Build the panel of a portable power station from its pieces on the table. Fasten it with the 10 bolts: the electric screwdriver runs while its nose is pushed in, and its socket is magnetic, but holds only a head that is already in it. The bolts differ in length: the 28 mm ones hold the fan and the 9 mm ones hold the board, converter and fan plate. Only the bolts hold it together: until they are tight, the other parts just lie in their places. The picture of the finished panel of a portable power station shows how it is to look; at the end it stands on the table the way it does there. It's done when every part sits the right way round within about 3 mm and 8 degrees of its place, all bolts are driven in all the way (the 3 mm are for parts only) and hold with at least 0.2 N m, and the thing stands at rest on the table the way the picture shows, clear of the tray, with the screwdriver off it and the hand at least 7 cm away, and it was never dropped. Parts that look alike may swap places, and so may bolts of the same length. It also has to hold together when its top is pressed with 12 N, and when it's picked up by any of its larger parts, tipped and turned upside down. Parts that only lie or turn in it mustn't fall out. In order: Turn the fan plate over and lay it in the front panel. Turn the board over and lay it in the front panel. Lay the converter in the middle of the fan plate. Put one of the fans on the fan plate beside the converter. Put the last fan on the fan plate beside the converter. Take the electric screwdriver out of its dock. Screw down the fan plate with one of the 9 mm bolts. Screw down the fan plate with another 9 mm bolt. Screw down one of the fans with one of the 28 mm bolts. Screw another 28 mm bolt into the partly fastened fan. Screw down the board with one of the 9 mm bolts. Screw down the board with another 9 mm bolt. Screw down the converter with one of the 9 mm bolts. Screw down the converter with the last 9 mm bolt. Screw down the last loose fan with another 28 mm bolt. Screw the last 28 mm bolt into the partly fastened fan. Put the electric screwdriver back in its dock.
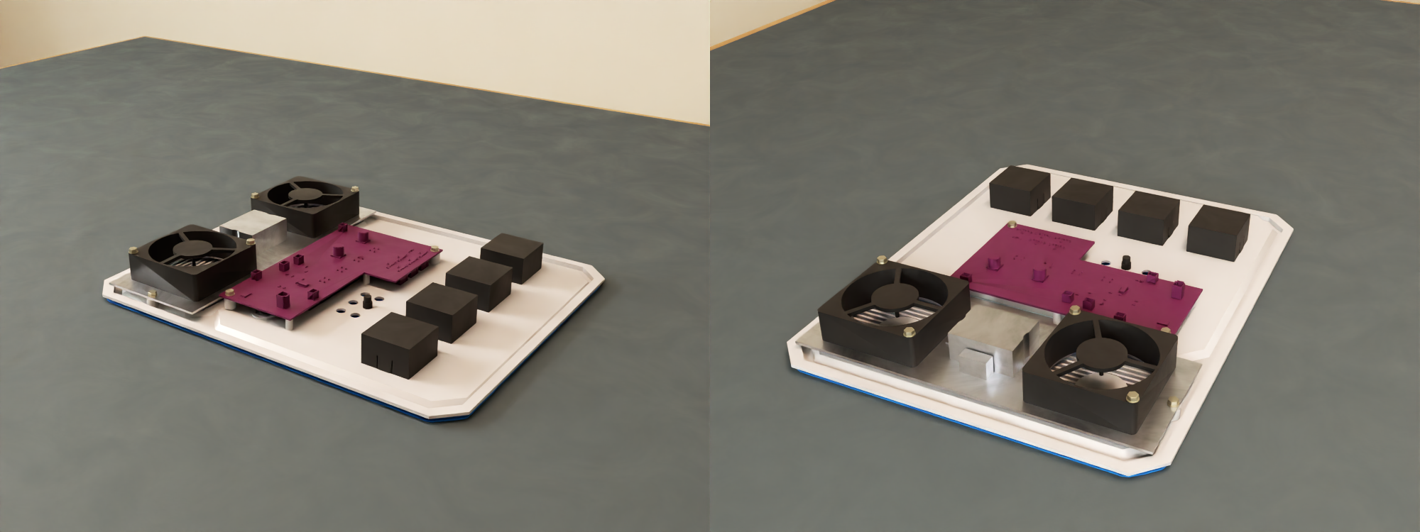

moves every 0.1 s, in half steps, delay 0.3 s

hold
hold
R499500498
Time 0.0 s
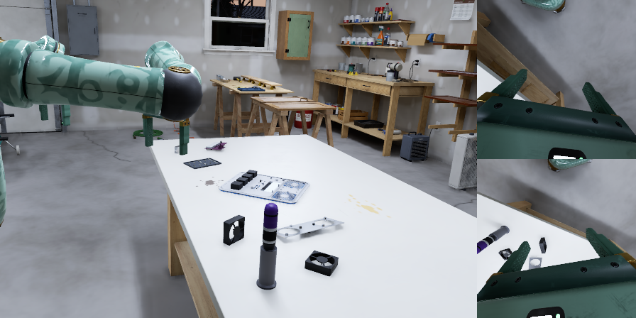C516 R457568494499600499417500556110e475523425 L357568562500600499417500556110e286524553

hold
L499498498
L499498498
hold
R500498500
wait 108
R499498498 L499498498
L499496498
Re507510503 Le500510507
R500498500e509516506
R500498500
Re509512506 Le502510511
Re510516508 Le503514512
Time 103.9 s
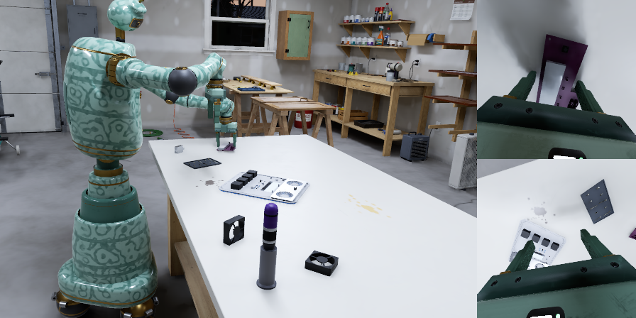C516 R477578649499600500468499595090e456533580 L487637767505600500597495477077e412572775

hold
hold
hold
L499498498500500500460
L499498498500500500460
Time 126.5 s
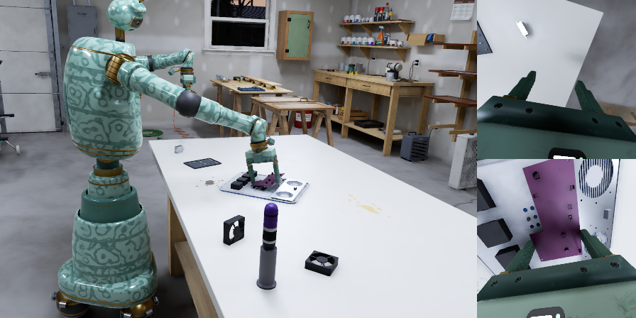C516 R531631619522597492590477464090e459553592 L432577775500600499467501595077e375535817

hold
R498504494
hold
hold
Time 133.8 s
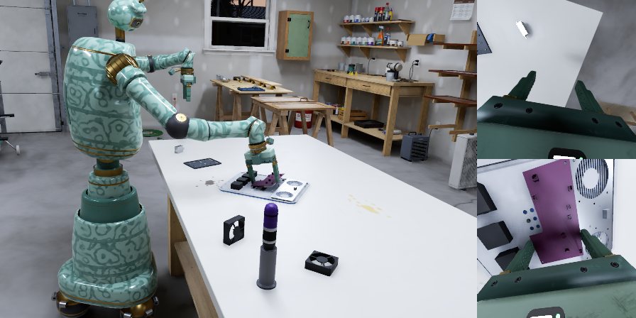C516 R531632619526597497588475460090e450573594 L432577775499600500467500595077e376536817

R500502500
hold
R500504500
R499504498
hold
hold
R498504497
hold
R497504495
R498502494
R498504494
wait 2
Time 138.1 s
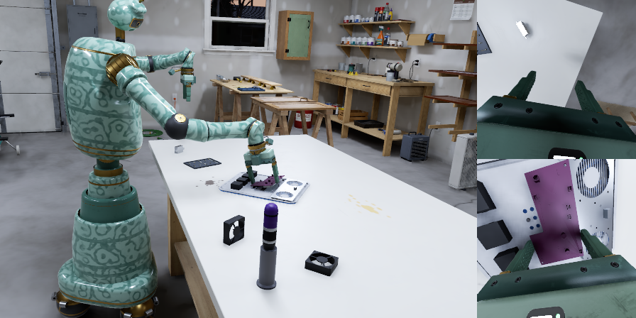C516 R531632619527596497588474461090e449574593 L432577775499600500467500595077e375536817

R496512501503502508500
R496512501503502508500
R496512501500502507500
R496512501500502507500
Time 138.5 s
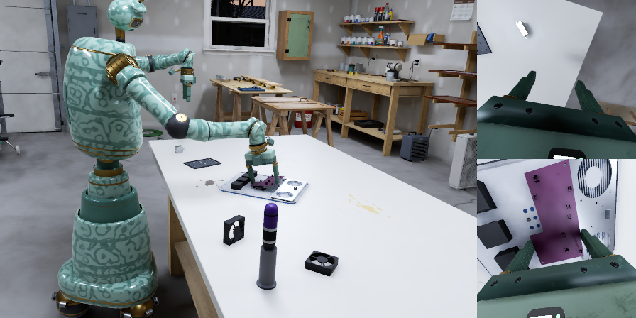C516 R531632619524597499589478461090e450573595 L432577775499600500467500595077e376536817

R496510501502502506500
R496510501502502506500
R496512501502502506500
R496512501502502506500
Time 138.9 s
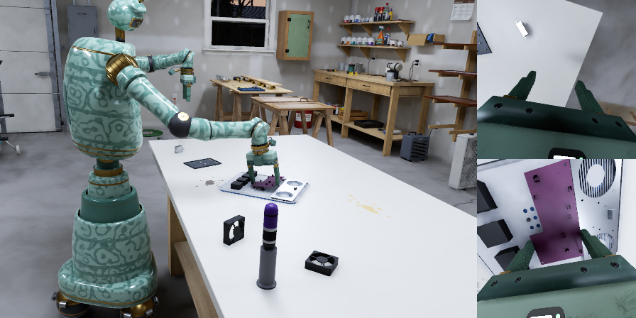C516 R531633619519598501590483461090e452573597 L432577775499600500467500595077e376536817

R496510501500502507500
R496510501500500507500
R497510499502500506500
R497510499502502506500
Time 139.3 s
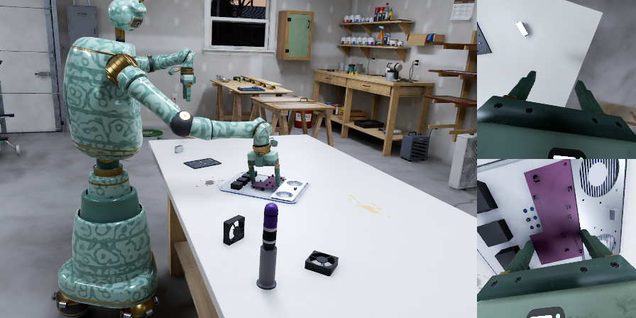C516 R531633619515599503591487460090e453572598 L432577775499600500467500595077e376536817

R497510499499502506500
R498510501499500506500
R498510501501500504500
R498510501
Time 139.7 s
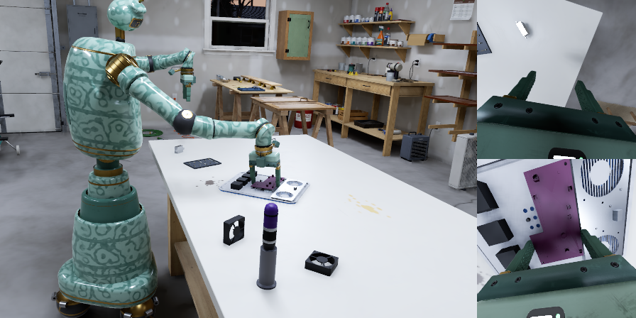C516 R531634619511599504591491460090e455571601 L432577775499600500467500595077e375536817

hold
hold
R497510499
R499510498498502501500
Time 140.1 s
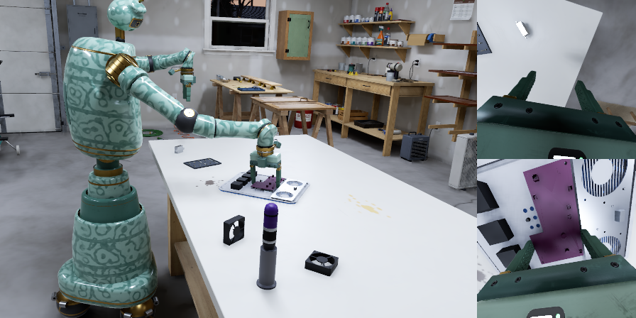C516 R531634618508600505592495460090e457570603 L432577775499600500467500595077e376536817

R499510498498504501500
hold
R497512499500502500500
hold
R498510501
hold
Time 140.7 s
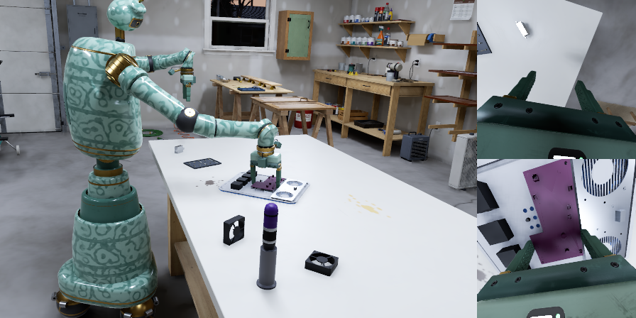C516 R532634618507600505592496460090e457570604 L432577775499600500467500595077e375536817

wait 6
R498508501
R498506501
R498502501
R498500501
R498494501
R498490501
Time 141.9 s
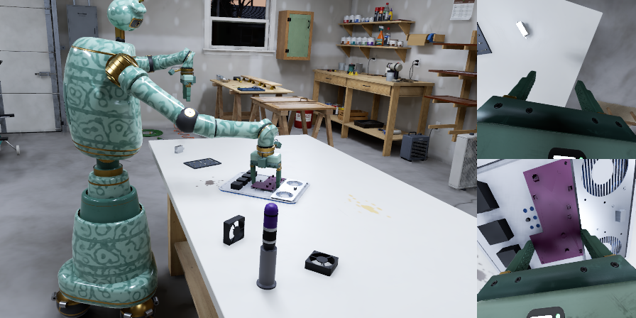C516 R532634618507600506592496460090e457570603 L432577775499600500467500595077e376536817

R498486501
R498484501
R498488501501500502500
R499494498
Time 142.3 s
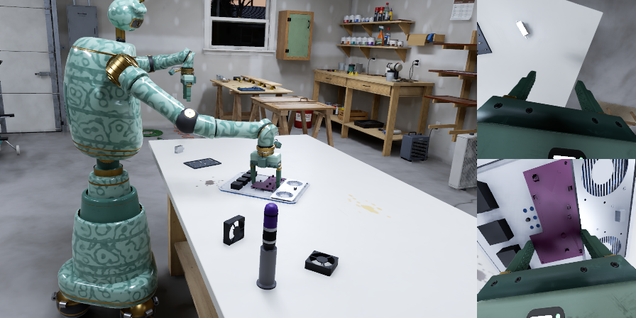C516 R532634618507600505592496460090e457570603 L433577775499600500467500595077e376536817

hold
hold
Re500508510
hold
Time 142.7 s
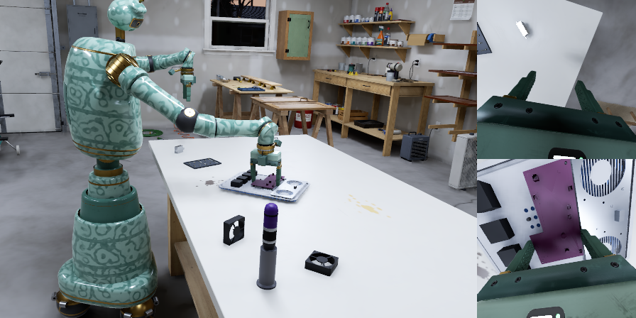C516 R531632619507600506592496460090e457570603 L432577775499600500467500595077e375536817

hold
hold
hold
hold
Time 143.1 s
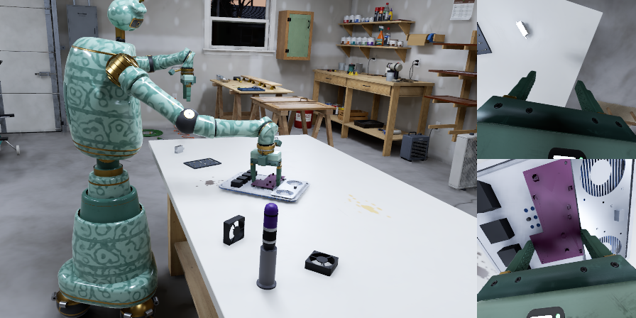C516 R531632618507600506592496460090e457571604 L433577775499600500467500595077e375536817

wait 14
R498496501498500497500
R498494501495500493500
R498490501491500487500
R498486501488500482500
R499484503488500482500
R499484503490500482500
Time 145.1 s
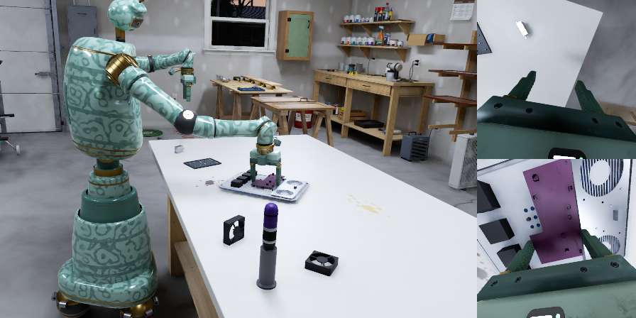C516 R531632619509600504591493460090e456572602 L433577775499600500467500595077e376536817

R501490502494500487500
R501496502497500495500
R498504501
R500504500
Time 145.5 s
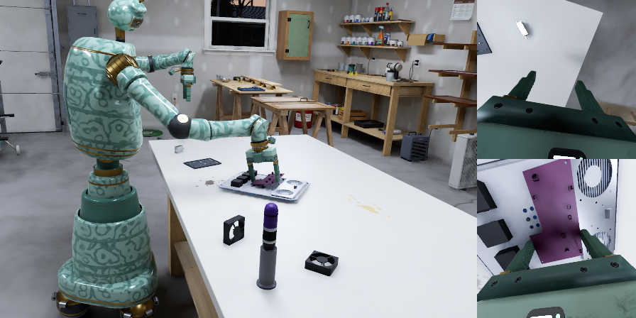C516 R531630619523597495589477462090e451574597 L433577775499600500467500595077e376536817

R499502498
hold
hold
hold
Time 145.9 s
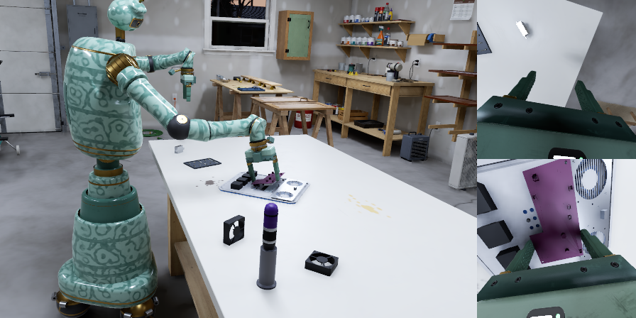C516 R532630619525597493589474462090e451575597 L433577775499600500467500595077e375536817

Re492516510
hold
R498502501
R500502500499502498500
hold
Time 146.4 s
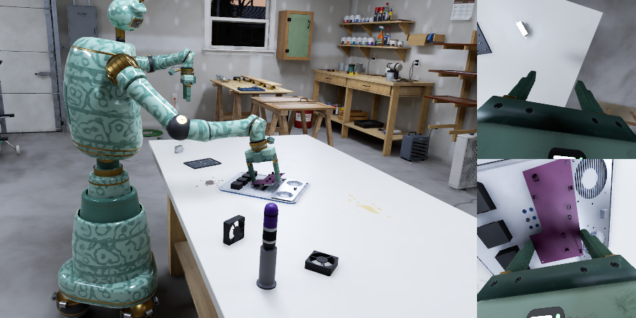C516 R532630619525597493589474462090e450576598 L433577775499600500467500595077e376536817

R497502499
R499502498
R499502498
R499502498
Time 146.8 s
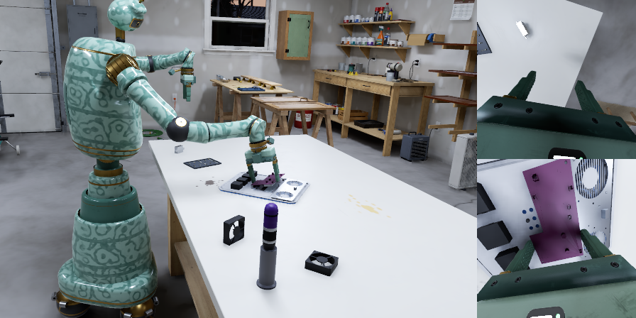C516 R531631619525596493589474461090e450577598 L433577775499600500467500595077e376536817

R498504497
R497506495
hold
R497504495
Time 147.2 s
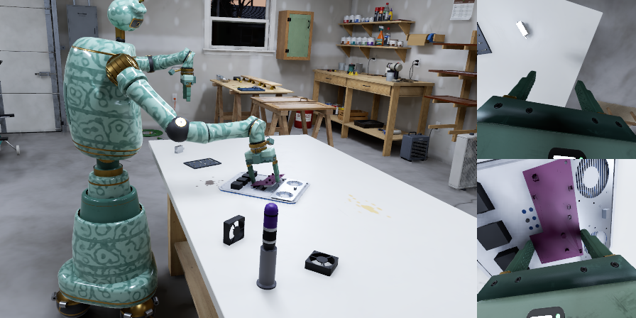C516 R531631619525596493589474461090e450577598 L432577775499600500467500595077e376536817

hold
R498504497
R499504498
hold
R500504500
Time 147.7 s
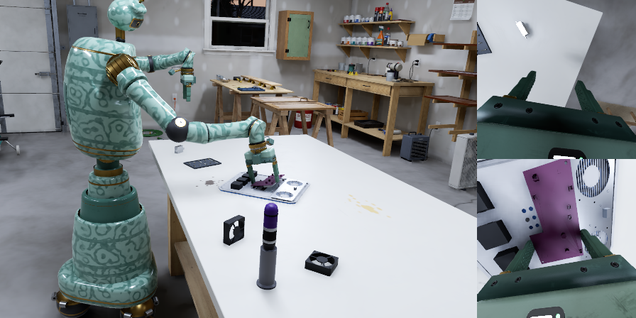C516 R531632619525596493588474461090e449577598 L432577775499600500467500595077e375536817

R498504501
hold
R496504501500498500500
R494504502
R494502502
R494502502500498500500
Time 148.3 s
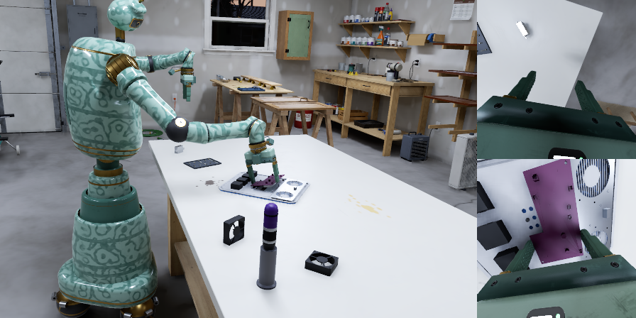C516 R531632619525596493588474461090e449577598 L432577775499600500467500595077e376536817

R492504503
hold
hold
R494504502501502502500
